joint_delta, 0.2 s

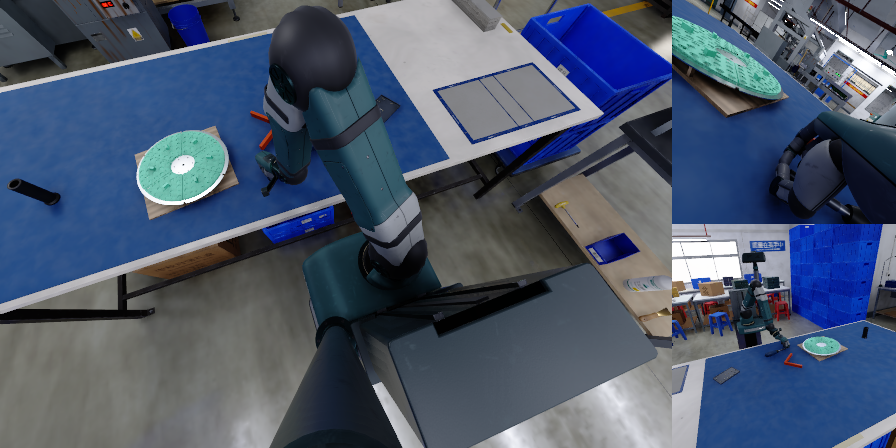R joints -26 32 134 -38 10, 502 241 1, 20 21 -96, 92 30 26, 0, tips 18 41 106, 19 53 107, 7 45 63. Torso joints 510. Base. Camera -7 155 676, 34 -12 -93, -33 -95 0

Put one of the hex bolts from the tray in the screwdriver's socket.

R501501500500498500t501506497i501494497m500499501 B500500500
